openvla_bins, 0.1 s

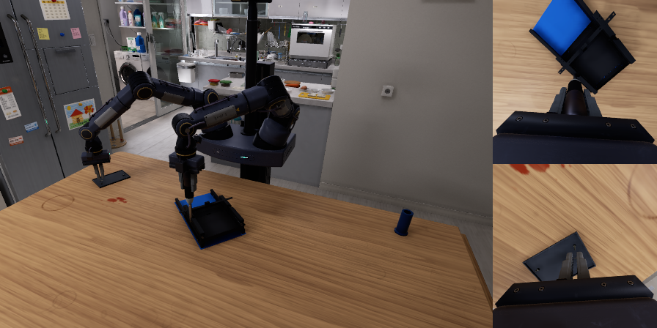R -682 56 1344, -2 89 46, -94 14 -32, 7. L -201 79 1001, -3 89 45, 93 19 -33, 32. Base. Camera 723, 3 -89 -46

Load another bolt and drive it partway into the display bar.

128 128 128 128 128 128 20 128 128 128 128 128 128 51 128 128 128
